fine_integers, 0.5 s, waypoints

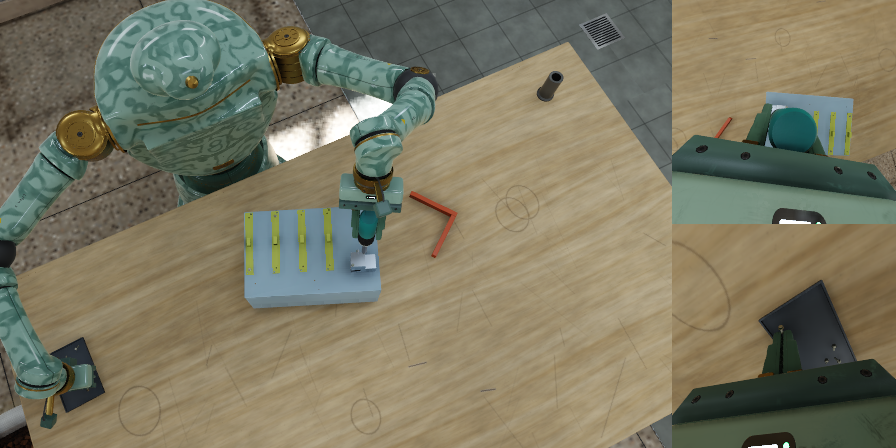R 556 -494 32, 2 2 -100, -28 -96 -2, 2. L 593 199 368, 41 -23 -88, -50 -87 -1, 33. Base. Camera 863 8 1384, -29 13 -95, 43 90 0
55586,-49410,3193,-30898,4339,-304,176,59303,19882,36802,28382,-7600,7069,3349,0,0,0

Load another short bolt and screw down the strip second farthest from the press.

55288,-39534,8279,-28730,57,-2709,0,59208,19854,35785,28377,-7618,7110,48,25,-1,0
